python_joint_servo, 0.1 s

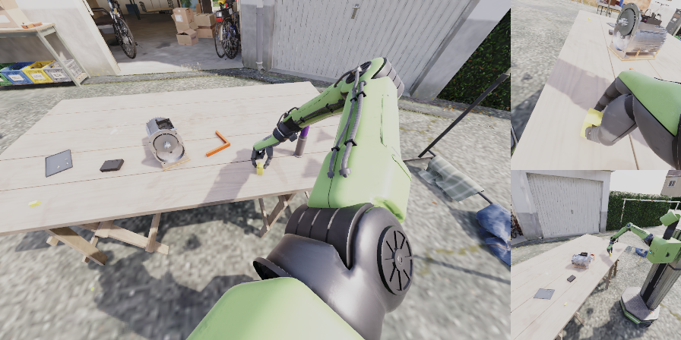R joints -50 107 82 45 93, 406 -427 48, -16 31 -94, 83 56 5, 11, tips 15 29 124, 15 66 125, 6 45 64, -10 43 57. Torso joints 595. Base. Head -48 50. Camera 102 -58 586, 43 -48 -76, -74 -67 0
arm.servo_j([-0.870, 1.868, 1.437, 0.787, 1.619])
arm.gripper.move(0.011)
arm.move_thumb(0.015, 0.029, 0.124)
arm.move_index(0.015, 0.066, 0.125)
arm.move_middle(0.006, 0.045, 0.064)
arm.move_ring(-0.010, 0.043, 0.057)
torso.move(0.595)
base.move(0.000, 0.000, 0.000)
head.move(-0.838, 0.871)

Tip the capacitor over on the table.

arm.servo_j([-0.852, 1.880, 1.398, 0.885, 1.646])
arm.gripper.move(0.000)
arm.move_thumb(0.015, 0.037, 0.122)
arm.move_index(0.016, 0.059, 0.123)
arm.move_middle(0.006, 0.044, 0.064)
torso.move(0.594)
head.move(-0.836, 0.872)
